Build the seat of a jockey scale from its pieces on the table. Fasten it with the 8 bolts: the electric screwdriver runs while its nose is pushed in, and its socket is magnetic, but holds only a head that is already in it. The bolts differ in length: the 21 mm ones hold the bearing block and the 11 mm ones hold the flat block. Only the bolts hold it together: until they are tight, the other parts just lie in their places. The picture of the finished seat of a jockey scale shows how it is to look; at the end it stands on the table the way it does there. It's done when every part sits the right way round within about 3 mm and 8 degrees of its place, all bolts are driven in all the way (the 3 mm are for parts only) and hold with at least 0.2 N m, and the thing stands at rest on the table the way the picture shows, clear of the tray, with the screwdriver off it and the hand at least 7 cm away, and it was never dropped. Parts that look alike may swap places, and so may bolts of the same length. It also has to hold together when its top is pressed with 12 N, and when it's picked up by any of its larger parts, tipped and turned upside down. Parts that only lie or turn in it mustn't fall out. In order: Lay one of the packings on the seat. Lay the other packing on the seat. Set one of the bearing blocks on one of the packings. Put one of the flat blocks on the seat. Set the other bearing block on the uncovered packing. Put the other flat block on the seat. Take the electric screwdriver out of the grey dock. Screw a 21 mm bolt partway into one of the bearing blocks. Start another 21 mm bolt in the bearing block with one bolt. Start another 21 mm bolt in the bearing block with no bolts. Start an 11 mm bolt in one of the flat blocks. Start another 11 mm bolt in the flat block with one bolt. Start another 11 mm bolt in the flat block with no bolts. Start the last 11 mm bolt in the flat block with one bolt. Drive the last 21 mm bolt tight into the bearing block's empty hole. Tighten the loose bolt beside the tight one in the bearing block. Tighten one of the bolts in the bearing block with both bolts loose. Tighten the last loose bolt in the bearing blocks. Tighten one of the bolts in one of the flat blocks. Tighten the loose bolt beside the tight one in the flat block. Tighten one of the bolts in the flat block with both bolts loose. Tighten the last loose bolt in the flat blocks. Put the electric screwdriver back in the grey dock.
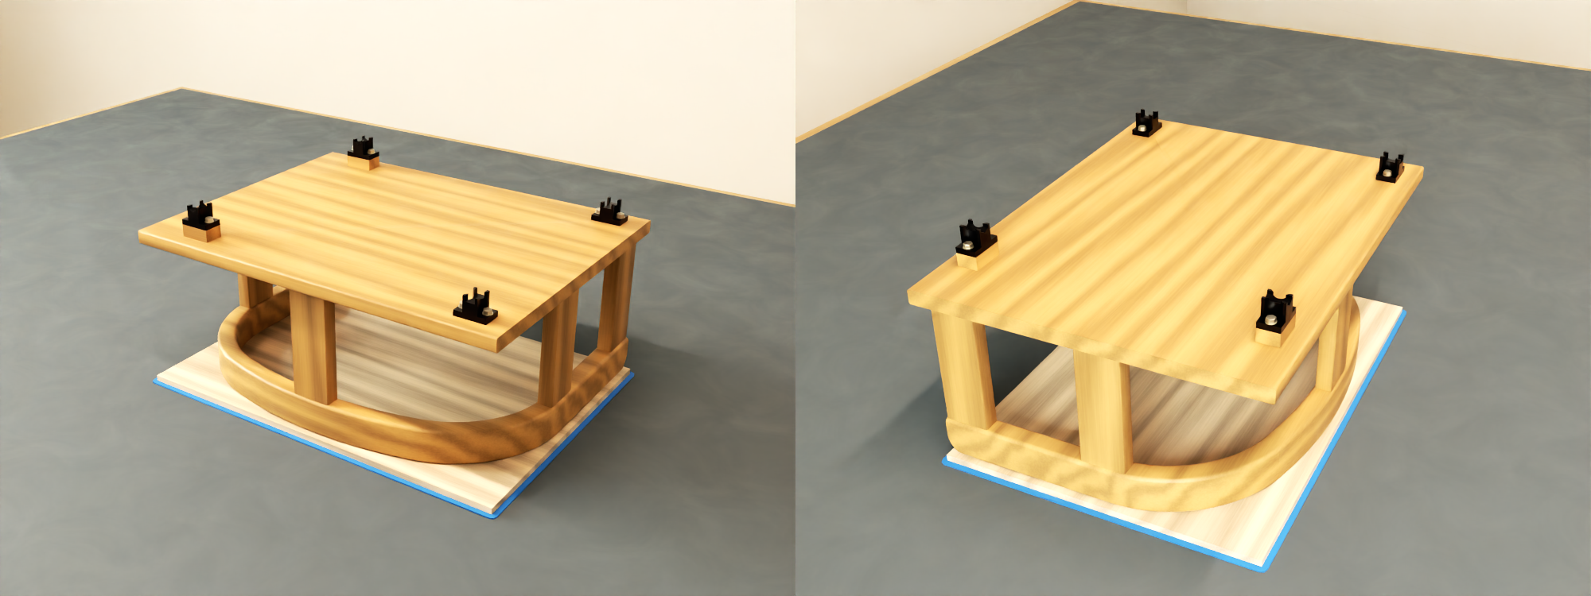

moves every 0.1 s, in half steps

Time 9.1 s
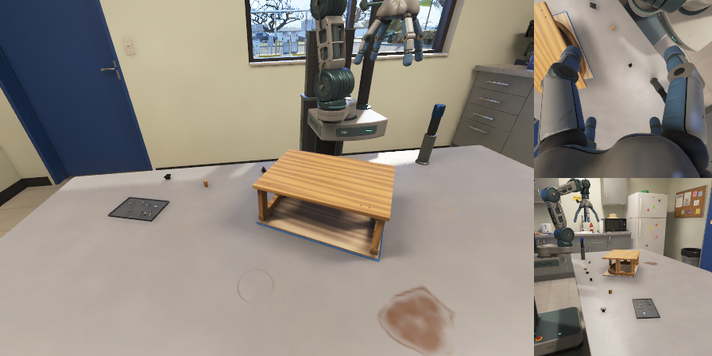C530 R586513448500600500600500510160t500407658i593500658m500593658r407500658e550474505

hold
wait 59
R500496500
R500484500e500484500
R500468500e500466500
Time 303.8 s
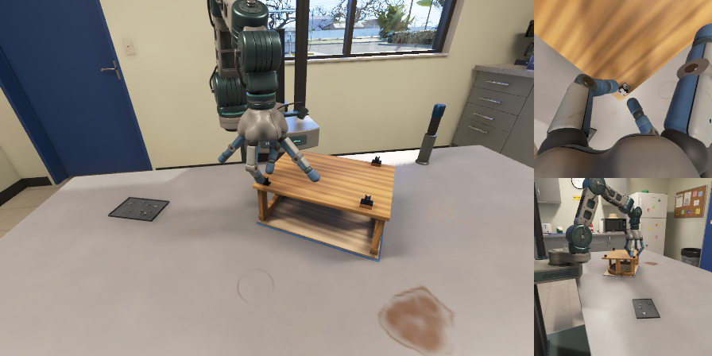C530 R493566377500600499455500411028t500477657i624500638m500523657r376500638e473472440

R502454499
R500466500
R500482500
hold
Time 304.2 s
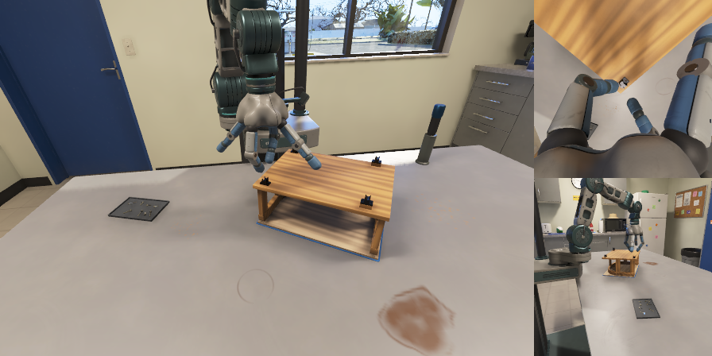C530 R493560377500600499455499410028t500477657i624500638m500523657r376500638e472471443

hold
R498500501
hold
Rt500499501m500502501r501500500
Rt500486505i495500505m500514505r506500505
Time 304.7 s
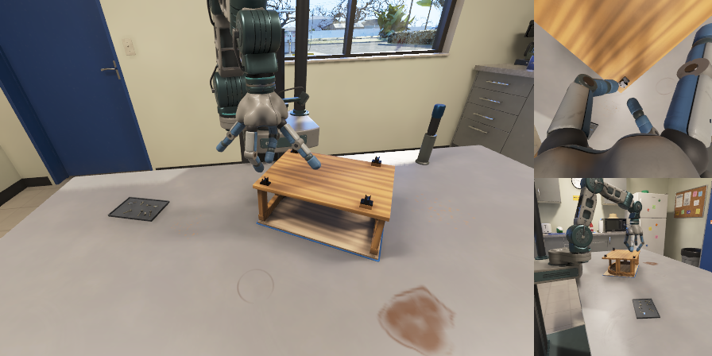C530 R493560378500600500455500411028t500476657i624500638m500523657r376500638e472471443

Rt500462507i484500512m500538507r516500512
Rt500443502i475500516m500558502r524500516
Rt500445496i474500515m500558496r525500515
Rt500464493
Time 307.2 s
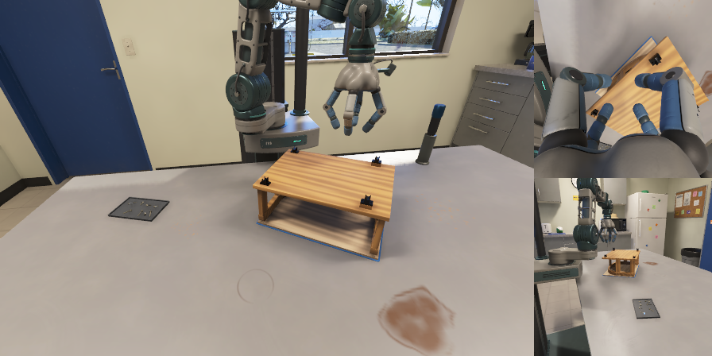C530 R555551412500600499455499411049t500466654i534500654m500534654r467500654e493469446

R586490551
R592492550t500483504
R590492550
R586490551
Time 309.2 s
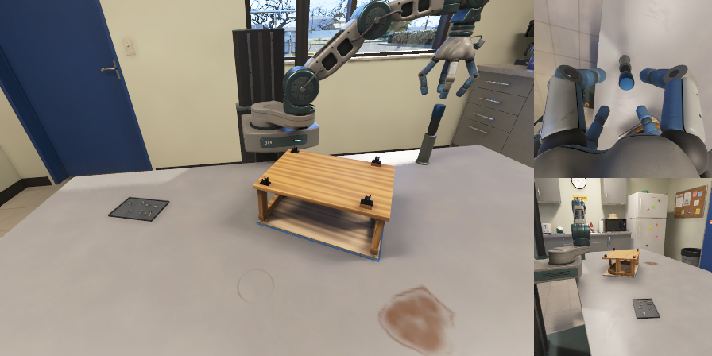C530 R644542463500600500455500411080t500450658i549500657m500549658r451500657e573490462

hold
hold
hold
R500500500
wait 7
Rt500503500i498500500m500498500r502500500
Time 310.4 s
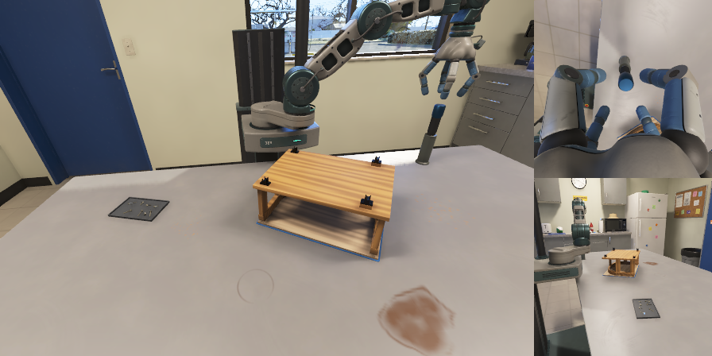C530 R644542463500600500455500411080t500450658i549500657m500549658r451500657e573490462

R499504498t500505500i495500500m500495500r505500500
R499510498t500505500
R500526494t500505500i495500500m500495500r505500500
R500544492t500505500i495500500m500495500r505500500
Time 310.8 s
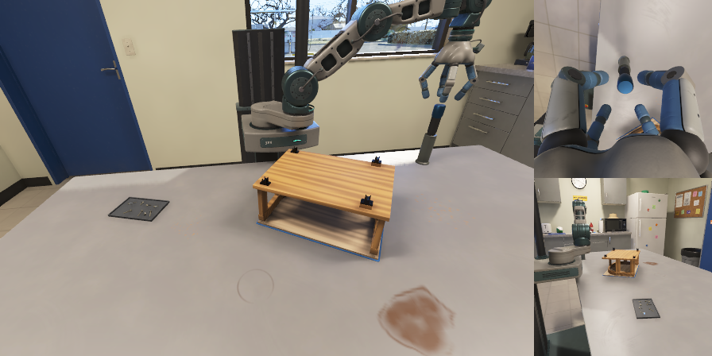C530 R644546462500600500455500411069t500456658i544500657m500544658r456500657e573491461

R500558494t500502499i497500499m500497499r503500499
R501564498t500508498i488500497m500488497r512500497e496506501
R502568499t500513496i480500494m500480494r520500494
R500570500t500513496i480500494m500480494r519500494
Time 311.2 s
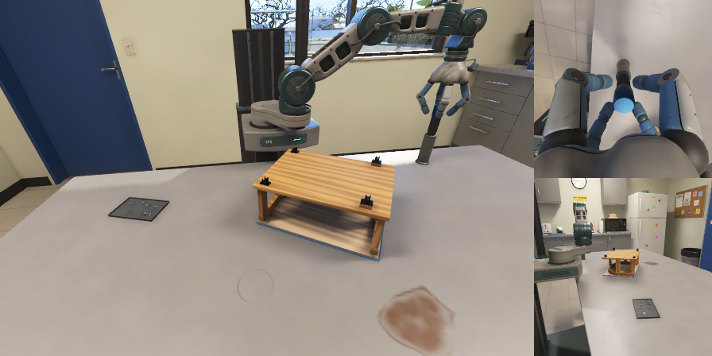C530 R645560462500600500455500411044t500467655i531500654m500530654r470500654e573493460

R499568498t500496501i506500502m500506502r494500502
R500564500t500491503
R498554501
R498540501r493500502
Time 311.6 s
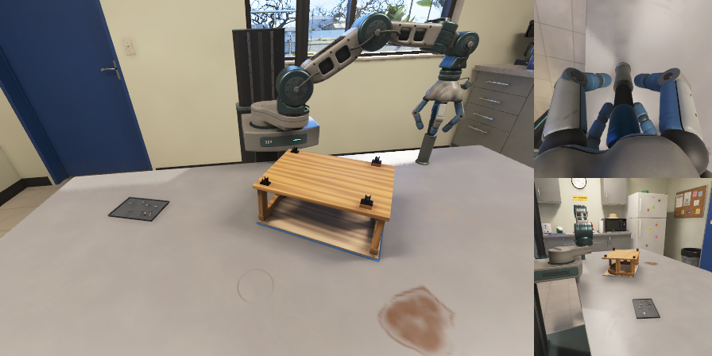C530 R645573462500600500455499411059t500461657i539500657m500539657r461500657e573497460

R499524498
R500516500
R500510500t500499500
R500504500
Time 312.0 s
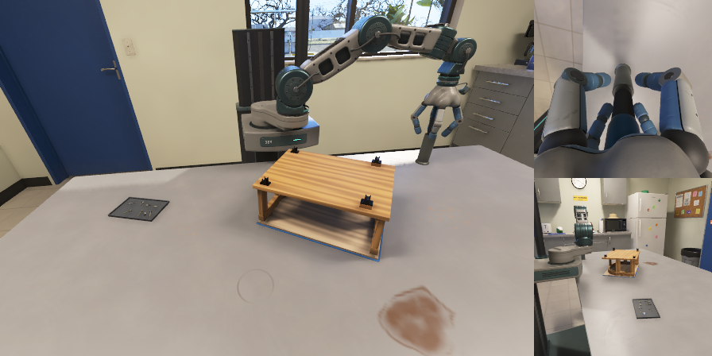C530 R645576461500600500455500411061t500459657i540500657m500540657r460500657e573498459

hold
R500502500t500504500i496500500m500496500r505500500
hold
Rt500504500i496500500m500496500
Rt500504500i496500500m500496500r505500500
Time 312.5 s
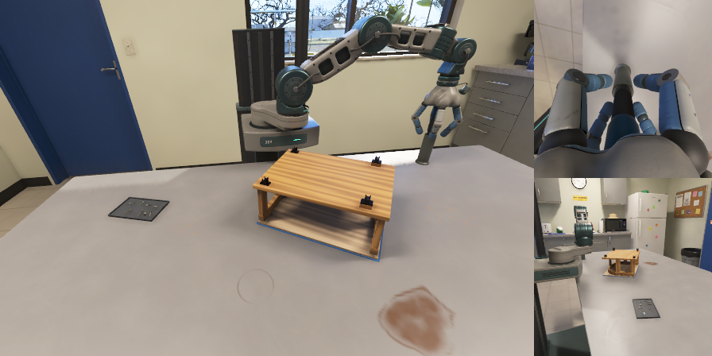C530 R645577461500600500455500411054t500464657i536500657m500536657r464500657e573498459

Rt500504500i496500500m500496500r505500500
Rt500504500i496500500m500496500
Rt500504500i496500500m500496500r505500500
Rt500504500i496500500m500496500r505500500
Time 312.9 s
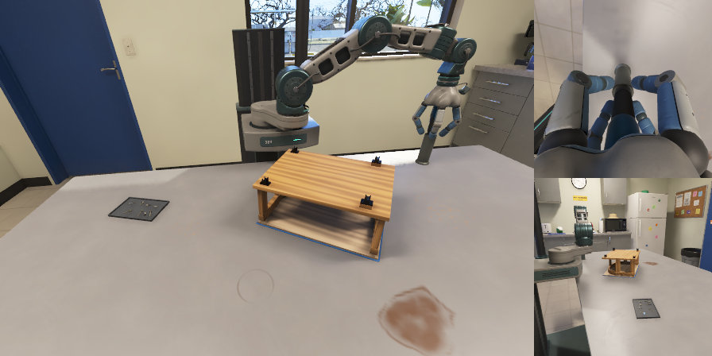C530 R645577461500600500455500411044t500468657i532500657m500532657r470500657e573498459

Rt500504500i496500500m500496500
Rt500504500i496500500m500496500r505500500
Rt500504500i496500500m500496500r505500500
Rt500504500i496500500m500496500r505500500
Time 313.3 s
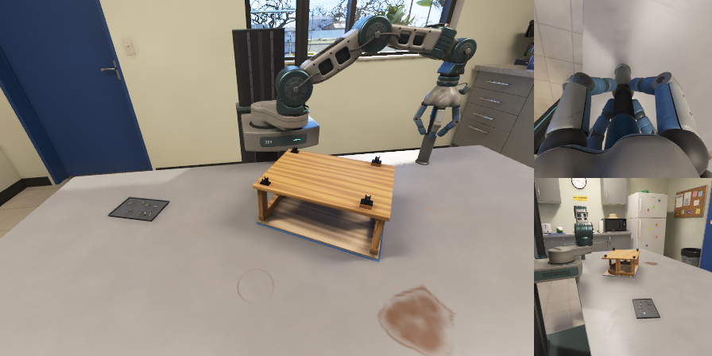C530 R645577462500600500455500411035t500473657i527500657m500527657r474500658e573498459

Rt500504500i496500500m500496500r499500500
Rt500504500i496500500m500496500
Rt500499500i501500500m500496500
Rt500502499i497500499m500498499r505500498
Rt500505498i492500497m500493497r510500497
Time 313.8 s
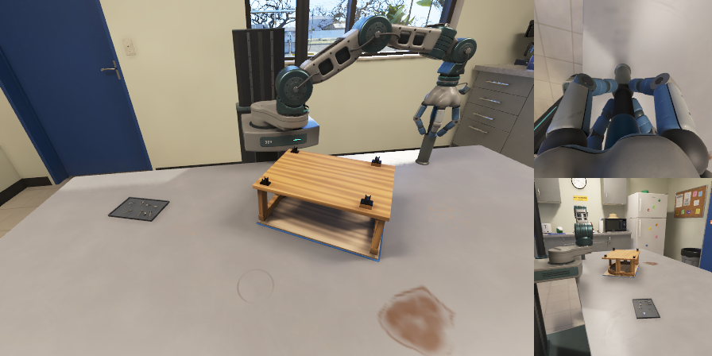C530 R645576461500600500455500411029t500475657i526500657m500524657r475500657e573498459

Rm500494497
Rm500494497
Rt500504498i494500497m500493497r507500497
Rt500505498i493500497m500492497r508500497
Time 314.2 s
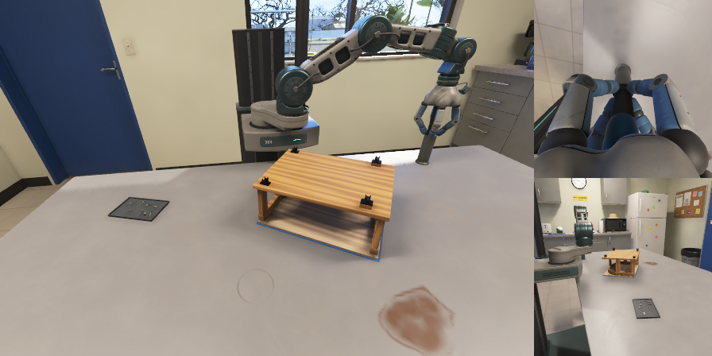C530 R645576462500600500455500411024t500478656i522500656m500521656r479500656e573498459

Rt500506498i492500497m500492497r509500497
Rt500506497i491500496m500491496r510500496
Rt500507497i490500495m500490495r511500495
Rt500508497i489500495m500488495r512500495
Rt500508496i488500494m500487494r513500494
Rt500509496i487500494r514500493
R499502498t500510495i486500493m500485493r515500492
R499498498i484500493m500484492r516500492
R501490498t500511495i483500492m500483492r517500492
R499474498m500482491r518500491
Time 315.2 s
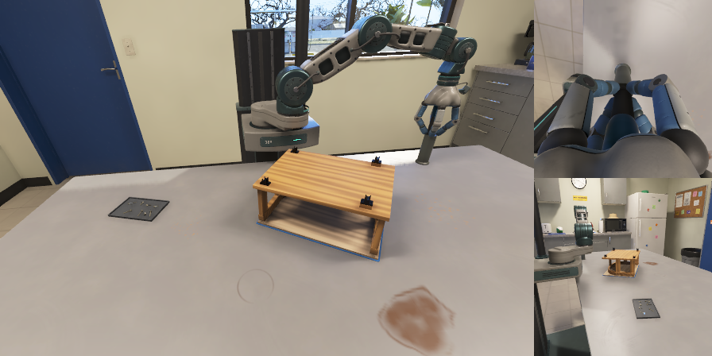C530 R645576461500600500455500411022t500479656i521500656m500520656r480500656e573498459

R498456501t500512494i482500490m500481490r519500490
R496436501t500513494i480500490r520500489
R498420501t500514493i479500489m500479489r521500488
R498412501i478500488m500478488r522500487
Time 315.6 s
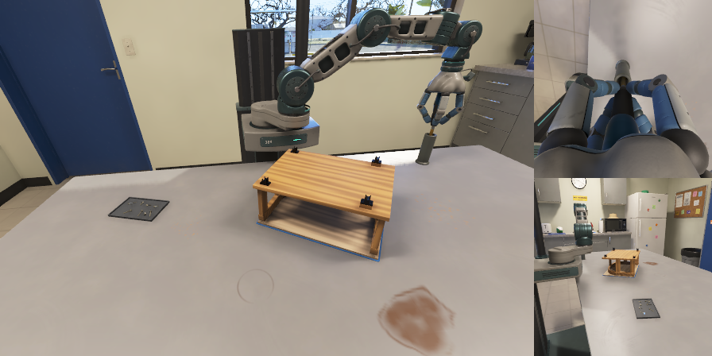C530 R644563461501600500455500411022t500479656i521500656m500520656r480500656e572493460

R498412501t500515492m500477487r524500486
R500414500t500516492i477500487
R502422499t500516491i475500486m500475485r525500485
R502446501t500517491i474500485r526500484e512496505
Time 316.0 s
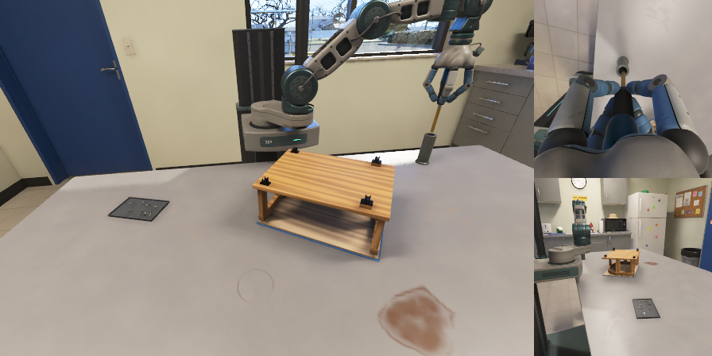C530 R644545461501600500455500411022t500479656i521500656m500520656r480500656e572489462

R501470502t500518490i474500484m500473484r527500483
Ri473500483m500473483r528500482
Rt500519489i472500482m500472482r529500481
R499498502t500520489i471500482m500471481r530500481
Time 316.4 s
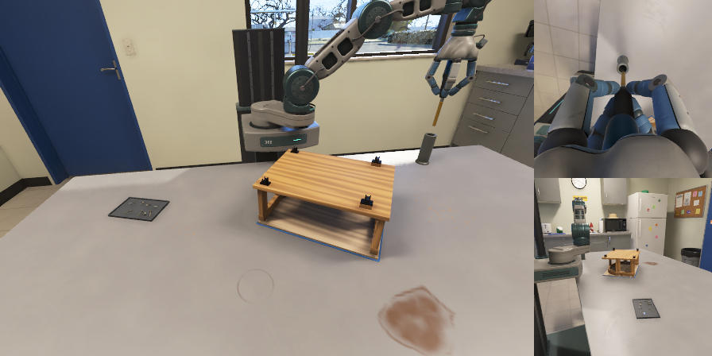C530 R645541461500600500455500411021t500480656i520500656m500520656r480500655e573489461

Ri470500481m500470481r531500480
Rt500521488i469500480m500469480r532500479
Ri468500479m500468479r533500478
Rt500522487i467500478m500467478r534500477
Rm500467477r534500476
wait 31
R498498499
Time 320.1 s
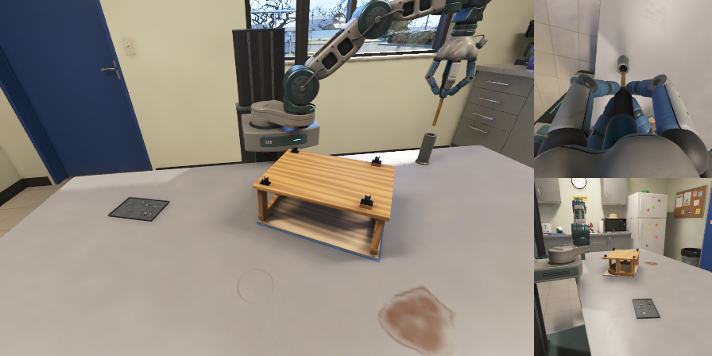C530 R645541462500600500455500411021t500480655i520500655m500519655r481500655e573489461

R491496498500498500500
R473494493500496500500
R448492485500494500500
R425492477502492499500r534499476
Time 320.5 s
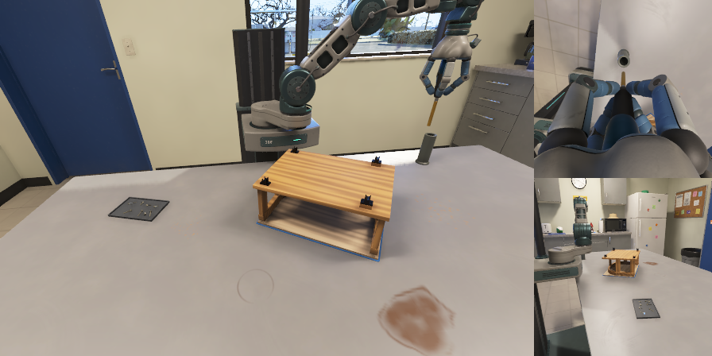C530 R637540459500600500459500409021t500480655i520500655m500519655r481500655e567487459

R408492475502490499500r534499476
R399492478500488500500r534499476
R396490476500488500500r534499476
R398490474501488502500r534499476
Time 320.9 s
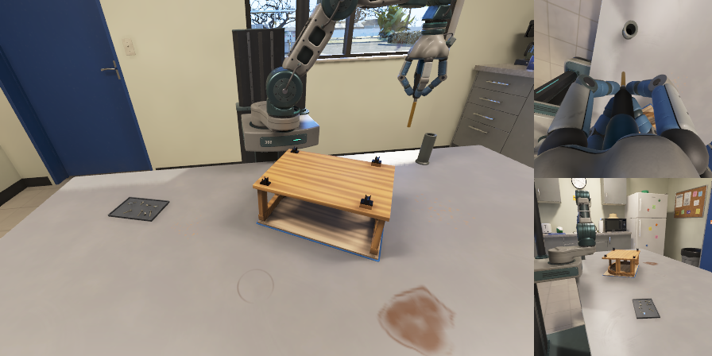C530 R615539454501600500467500406021t500480655i520500655m500519655r481500655e545477454

R401488471501488502500r534499476
R401488471501488502500r534499476
R399488472501488502500r534499476
R397488472501488502500r534499476
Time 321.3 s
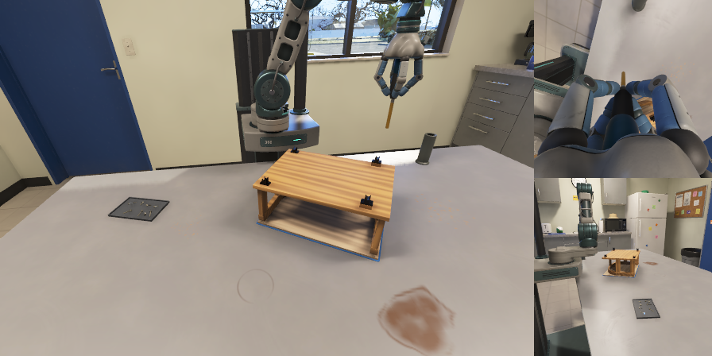C530 R594537448501600500476500403021t500480655i520500655m500519655r481500655e523470451

R399490472501488502500i467499477r534499476
R398490470501488502500i467499477r534499476
R399490472501490502500i467499477r534499476
R400492473501490502500i467499478r534499476
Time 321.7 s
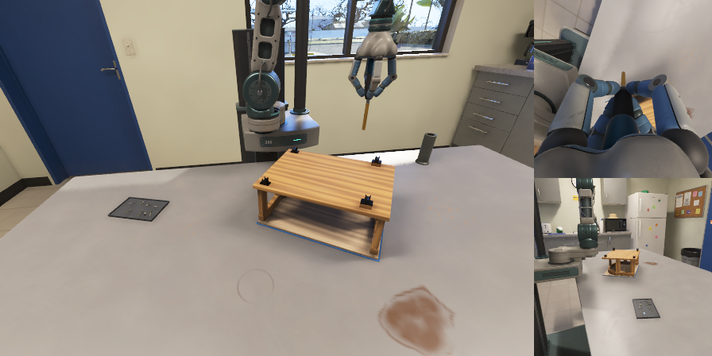C530 R571536442501600500484500401021t500480655i520500655m500519655r481500655e502467450

R400494473501488502500i467499478r534499476
R400494473501488502500i467499477r534499476
R400496473501488502500i467499477r534499476
R400498473501488502500i467499477
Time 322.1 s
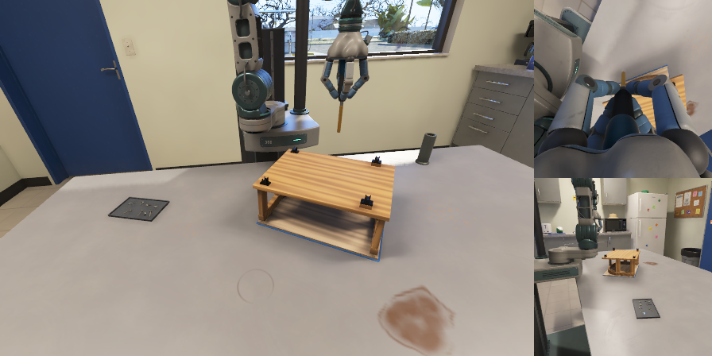C530 R549535437501600500494500400021t500480655i520500655m500519655r481500655e481466453

R401496471501488502500i467499477
R403496470501488502500i467499477
R403498470501488502500i467499477
R399498472501490502500i467499477
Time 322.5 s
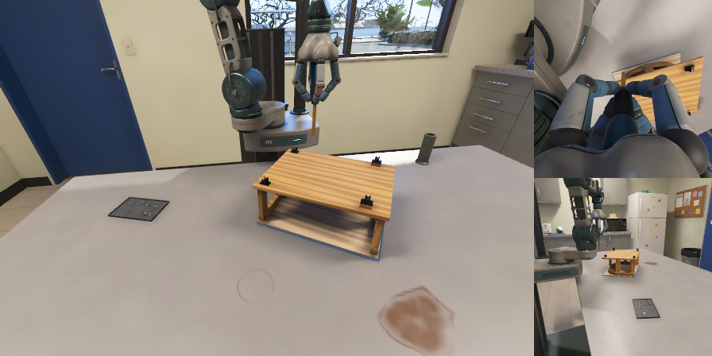C530 R528535431500600500503500400021t500480655i520500655m500519655r481500655e464467461

R397496472501490502500i467499477
R398496474498488501500i467499477
R401498473498488501500i467499477r534499475
R401498471501488502500i467499477r534499475
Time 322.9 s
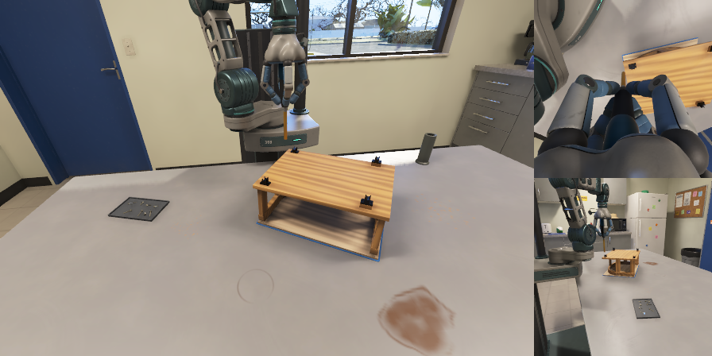C530 R505535425501600500512500401020t500480655i520500655m500519655r481500655e454470474

R401498471501488502500i467499477r534499475
R401496471499488502500i467499478r534499476
R400496469499490502500i467499478r534499476e503490532
R400500469499490502500i467499478r534499476
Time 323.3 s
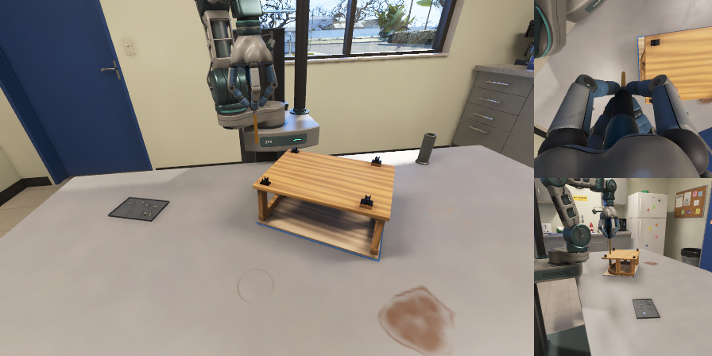C530 R483535419501600500520500402020t500480655i520500655m500519655r481500655e454469484

R399502472501488502500i467499477r534499475
R401506471499488502500i467499477r534499475
R402512469499488502500i467499478r534499476
R403518470499490502500i467499478r534499476
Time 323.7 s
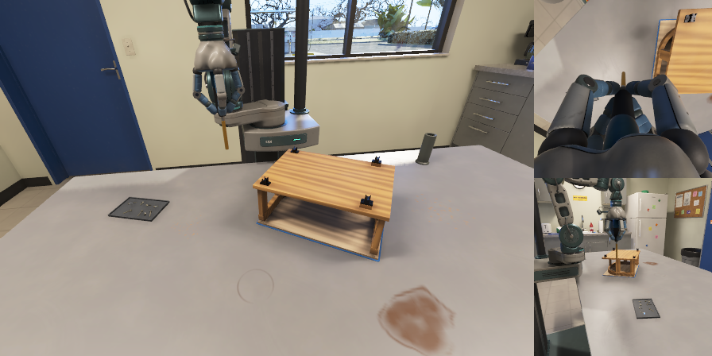C530 R462537413500600501530500404020t500480655i520500655m500519655r481500655e457467485

R405524470499490502500i467499478r534499476
R405526470499488502500i467499478r534499476
R406526468499488502500i467499478r534499476
R406528466499490502500i467499478r534499476
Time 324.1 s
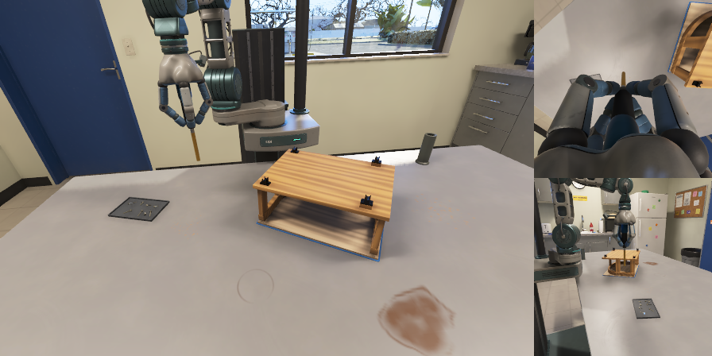C530 R441543407500600500538500407020t500480655i520500655m500519655r481500655e456465478

R406526468499490502500i467499478r534499476
R403526470498490501500i467499478r534499476
R401524473498490501500i467499478r534499476
R401526473499488502500i467499478r534499476e454520452
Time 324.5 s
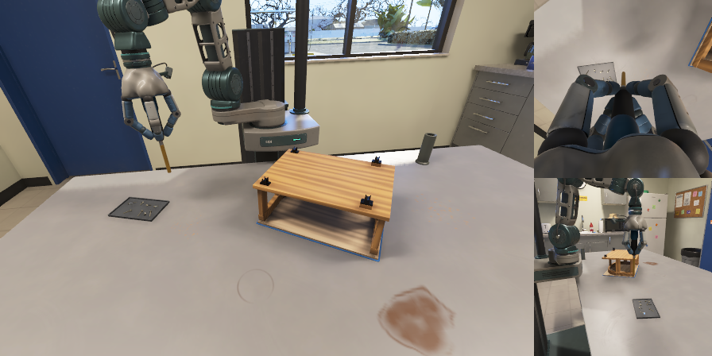C530 R420549402501600500545500411020t500480655i520500655m500519655r481500655e450467467

R403528470499488502500i467499478r534499476
R405532470499490502500i467499478r534499476
R407532469499490502500i467499478r534499476
R420530474499490502500i467499478r534499476
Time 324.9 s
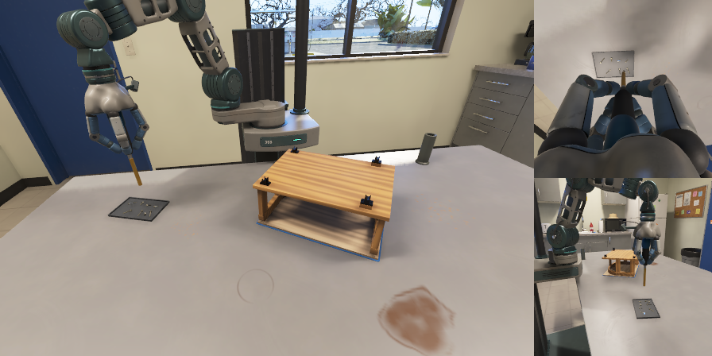C530 R399556396500600500553500415020t500480655i520500655m500519655r481500655e439473456

R439528481499492502500t500521488i467499478r534499476
R463522485i467499477r534499475
R485512492i467499477r534499475
R497504497i467499477r534499475
